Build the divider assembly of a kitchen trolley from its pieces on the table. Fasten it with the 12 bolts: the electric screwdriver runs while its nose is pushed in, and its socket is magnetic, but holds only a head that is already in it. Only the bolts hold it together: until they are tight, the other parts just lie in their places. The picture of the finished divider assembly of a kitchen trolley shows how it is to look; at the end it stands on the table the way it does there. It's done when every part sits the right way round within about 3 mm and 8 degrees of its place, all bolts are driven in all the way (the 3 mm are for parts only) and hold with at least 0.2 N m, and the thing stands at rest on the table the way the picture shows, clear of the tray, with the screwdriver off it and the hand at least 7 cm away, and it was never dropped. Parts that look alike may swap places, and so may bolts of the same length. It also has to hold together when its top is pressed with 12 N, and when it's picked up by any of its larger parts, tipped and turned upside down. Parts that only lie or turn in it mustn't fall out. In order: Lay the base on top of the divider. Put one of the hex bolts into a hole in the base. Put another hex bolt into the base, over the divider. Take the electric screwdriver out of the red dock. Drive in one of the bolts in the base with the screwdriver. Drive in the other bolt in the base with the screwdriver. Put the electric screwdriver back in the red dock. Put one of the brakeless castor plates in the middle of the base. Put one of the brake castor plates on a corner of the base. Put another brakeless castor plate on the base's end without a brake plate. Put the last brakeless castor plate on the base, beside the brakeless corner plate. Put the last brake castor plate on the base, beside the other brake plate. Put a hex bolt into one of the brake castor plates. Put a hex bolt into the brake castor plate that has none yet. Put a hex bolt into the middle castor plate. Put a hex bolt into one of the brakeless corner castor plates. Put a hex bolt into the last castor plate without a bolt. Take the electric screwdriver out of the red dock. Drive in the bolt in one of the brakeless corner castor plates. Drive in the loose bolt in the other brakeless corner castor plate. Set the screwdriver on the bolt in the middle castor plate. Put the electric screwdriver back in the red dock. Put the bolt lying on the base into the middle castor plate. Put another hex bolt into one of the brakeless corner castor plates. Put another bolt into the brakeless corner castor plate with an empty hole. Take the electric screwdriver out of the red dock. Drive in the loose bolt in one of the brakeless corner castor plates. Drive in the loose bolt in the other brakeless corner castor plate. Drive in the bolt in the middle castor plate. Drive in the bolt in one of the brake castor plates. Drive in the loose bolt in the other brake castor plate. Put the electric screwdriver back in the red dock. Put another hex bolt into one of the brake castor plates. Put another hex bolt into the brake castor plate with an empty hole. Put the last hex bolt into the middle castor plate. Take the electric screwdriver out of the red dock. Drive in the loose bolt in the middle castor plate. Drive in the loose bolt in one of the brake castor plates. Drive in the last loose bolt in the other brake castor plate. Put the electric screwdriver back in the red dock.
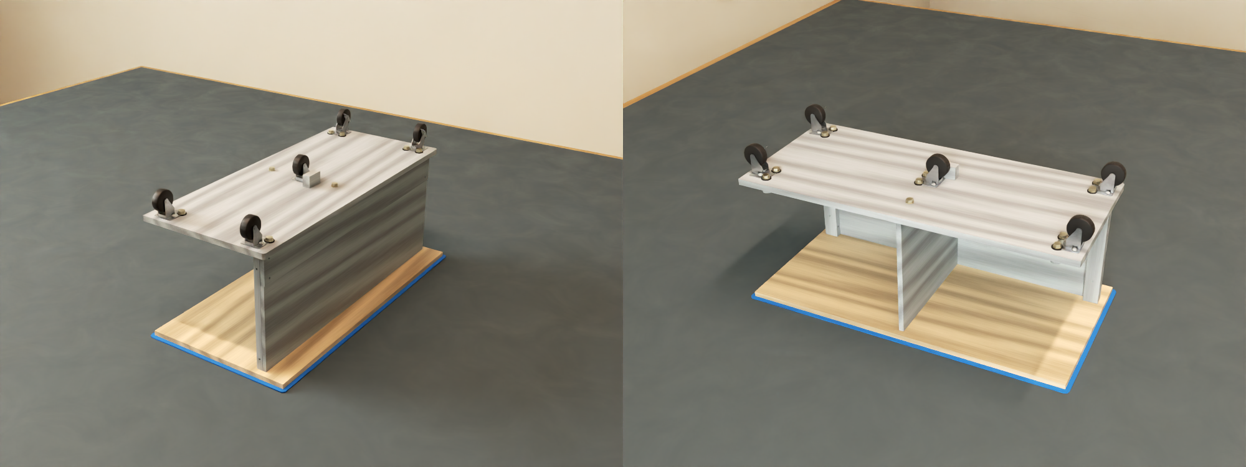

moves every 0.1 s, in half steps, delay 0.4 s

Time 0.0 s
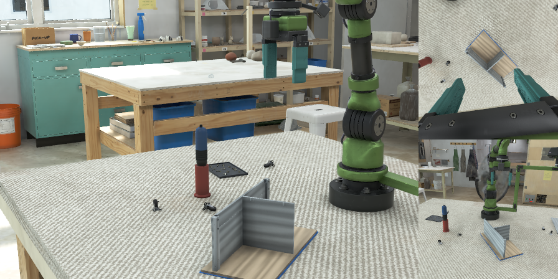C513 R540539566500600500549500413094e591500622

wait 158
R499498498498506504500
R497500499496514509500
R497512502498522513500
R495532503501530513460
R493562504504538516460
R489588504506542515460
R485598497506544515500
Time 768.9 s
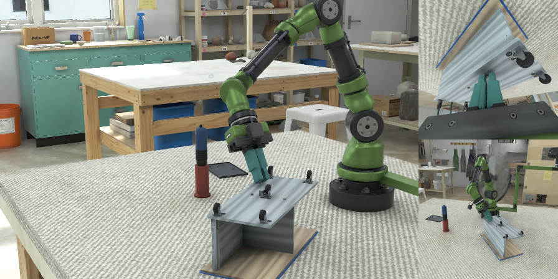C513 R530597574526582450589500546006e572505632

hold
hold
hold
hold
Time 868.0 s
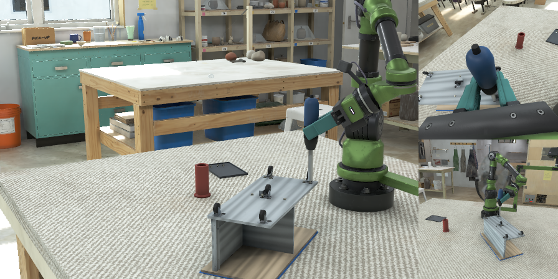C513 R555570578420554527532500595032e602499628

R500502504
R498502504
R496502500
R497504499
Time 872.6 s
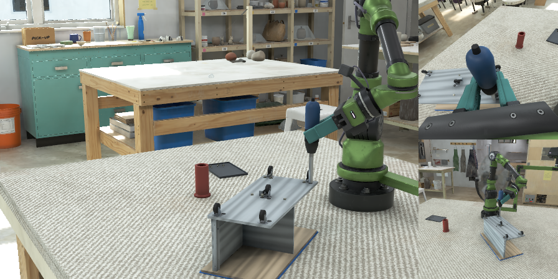C513 R556572577420553527532500595032e601499627

hold
hold
hold
R501506502
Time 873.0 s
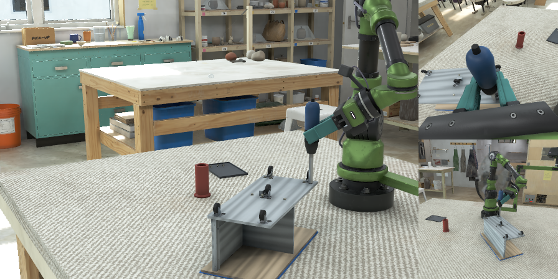C513 R556572577420553527532500595032e601499627

R501506502
hold
R498508501
hold
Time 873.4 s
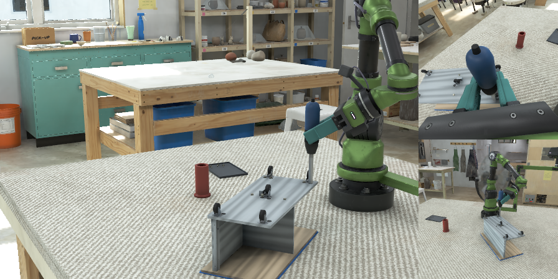C513 R556572577419553527532500595032e601499627

hold
hold
hold
hold
hold
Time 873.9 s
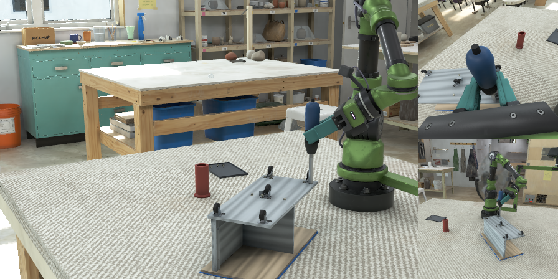C513 R556572577420553527532500595032e601499627

hold
hold
hold
hold
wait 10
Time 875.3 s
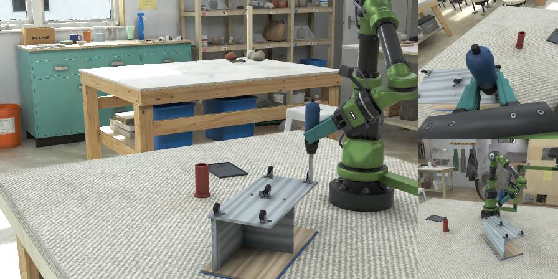C513 R556572577420553527532500595032e601499627

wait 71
R501506502
R501502502
R498494501
R498488501
R500482500
R500470500
R499462498
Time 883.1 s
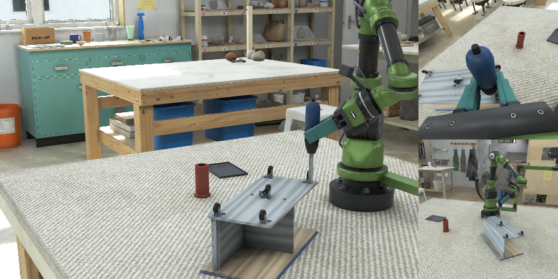C513 R556572578419553527532500595032e601499627

R493456492498500501500
R481454483495498499500
R461452465492496498500
R444456447493494500500
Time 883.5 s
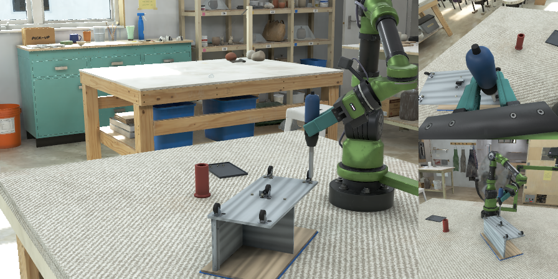C513 R555567578420554527532500595032e603499630

R430470438496492500500
R424484435497492502500
R425496437499496503500
R433510446502502503500
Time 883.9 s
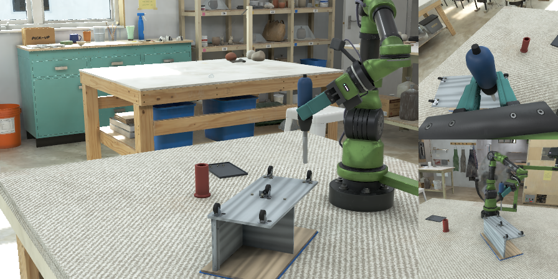C513 R549557572420556523531504595032e604499632

R448524461505504504500
R465534474506506503500
R480534486508506502500
R493530495505504501500
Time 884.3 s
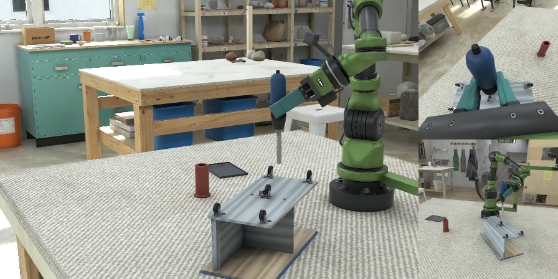C513 R533555558420556520528505596032e596500621

R499526498503502501500
R502526499
R504522500
R504520500
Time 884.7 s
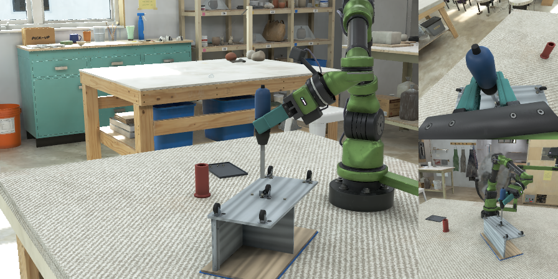C513 R526562554420553527532500595032e589504610

R502516499
R500510500
R500506500
hold
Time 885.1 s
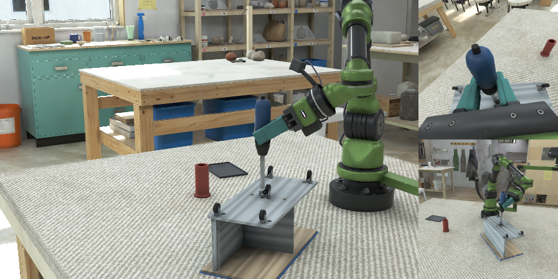C513 R526567554420553528532500595032e587505607

R502502499
hold
R503500501
R500500504
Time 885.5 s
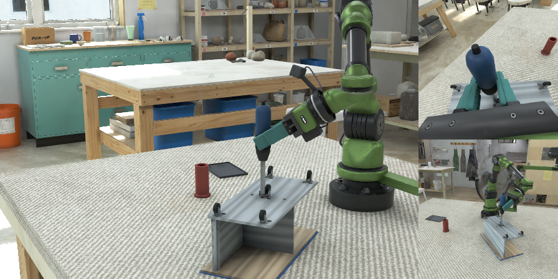C513 R526570554420553528532500595032e587505606

R496502505
R494502501
R496502498
R498502497
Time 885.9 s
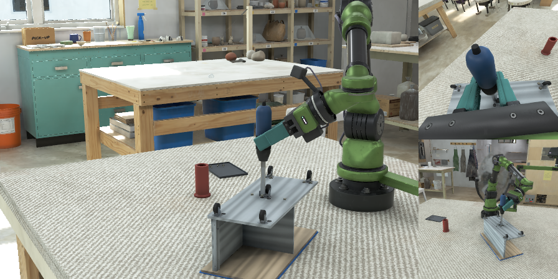C513 R527570554420553528532500595032e587505606

R502500496
R505500497
R505502501
R503500505
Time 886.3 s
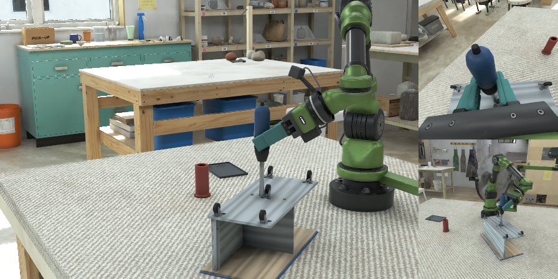C513 R526570554420553528533500595032e587505606

R500500504
R498500504
R494502501
R495502499
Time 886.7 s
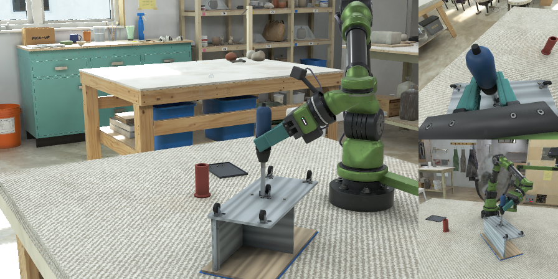C513 R527570554420553528532500595032e587505606

R499502494
R501502495
R505502497
R505502501
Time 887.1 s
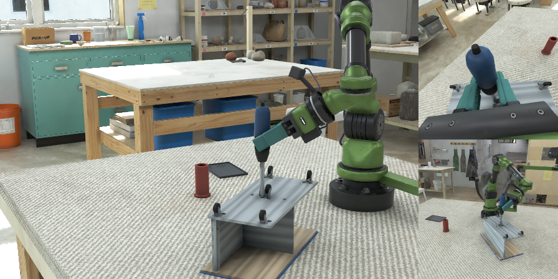C513 R526570554420553528532500595032e587505606

R502504503499500498500
R500504504
R498504504
hold
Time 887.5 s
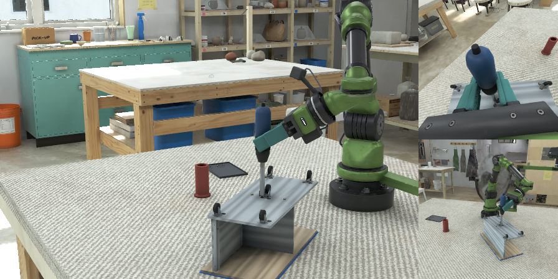C513 R526570553419552528533500595032e586506605

R498504501
R499504498
hold
R500504500
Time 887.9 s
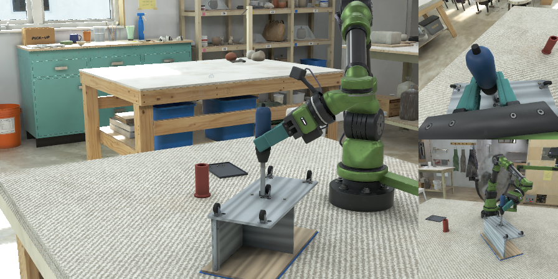C513 R526570554420553527532500595032e587505606

hold
hold
hold
hold
R500506500
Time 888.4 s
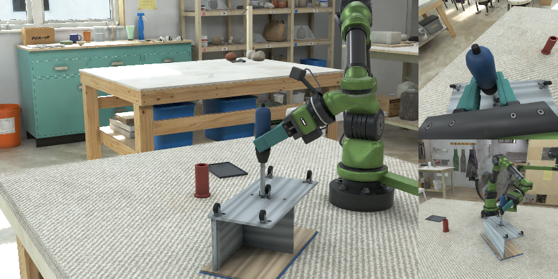C513 R526571554420553528533500595032e587505606

R500508500
R500508500
R500508500
R500510500
R500510500
hold
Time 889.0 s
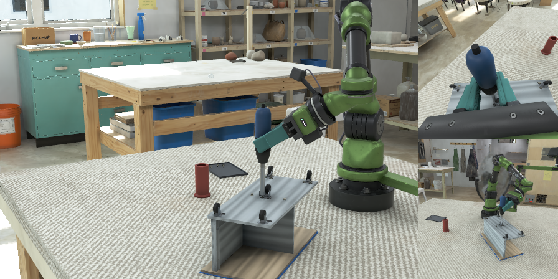C513 R526571554420553528533500595032e586506606

hold
R500508500
hold
R498510501
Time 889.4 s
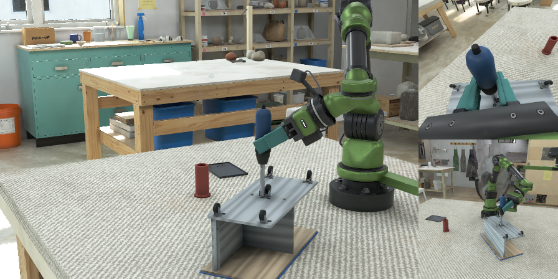C513 R526571554420553528532500595032e586506605

hold
hold
hold
hold
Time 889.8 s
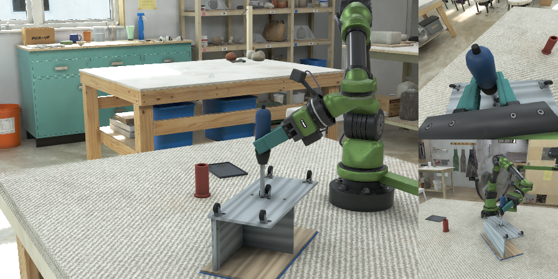C513 R526571554420553528533500595032e586506605

hold
hold
R500508500
hold
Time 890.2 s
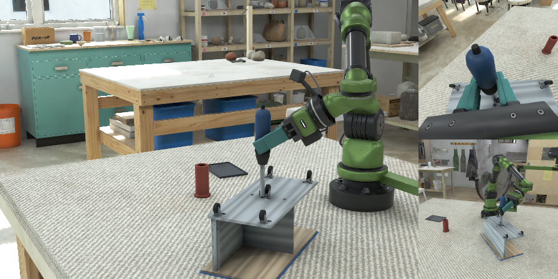C513 R526572554420553528532500595032e586506605

hold
hold
hold
R498508501
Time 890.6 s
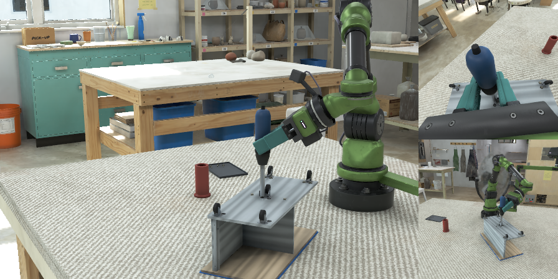C513 R526572553420553528532500595032e586506605

hold
hold
R501508502
hold
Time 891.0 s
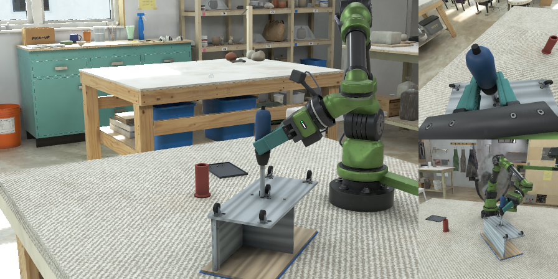C513 R526572553420553528532500595032e586506605

hold
hold
hold
R500508500
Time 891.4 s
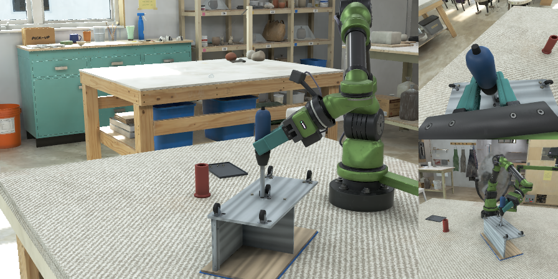C513 R526572554420553528532500595032e586506605

hold
R500508500
hold
R498508501
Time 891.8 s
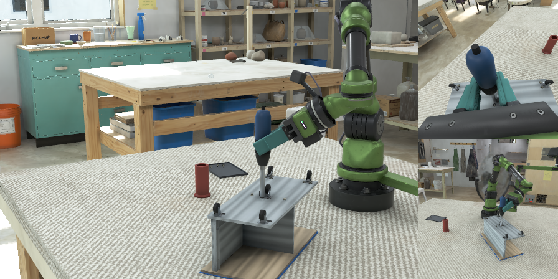C513 R526572554420553528532500595032e586506605

hold
R499508503
R501508502
hold
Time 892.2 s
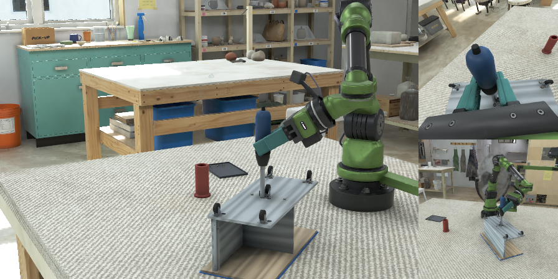C513 R526572553420553528532500595032e586506605

R500508500
hold
hold
hold
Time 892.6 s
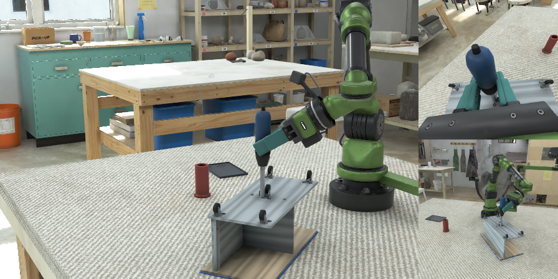C513 R526572554419553527532500595032e586506605

hold
hold
hold
hold
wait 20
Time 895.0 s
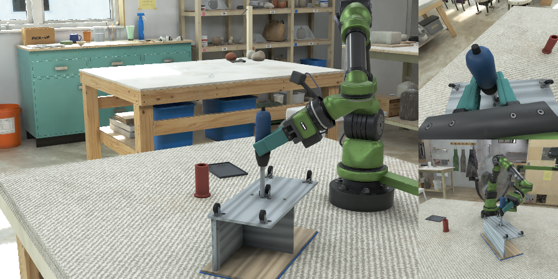C513 R526573554420553528532500595032e586506605

hold
hold
hold
hold
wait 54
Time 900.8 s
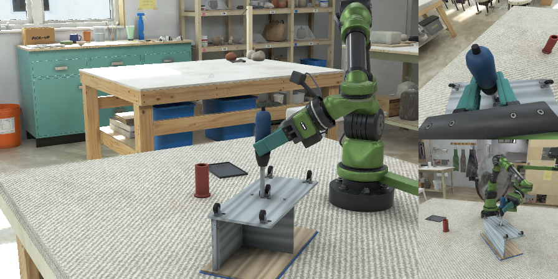C513 R526573554420553528532500595032e586506605

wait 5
R500504500
R500498500
R498490501
R499484503
R500474500
R502464499
R502456496497498502500
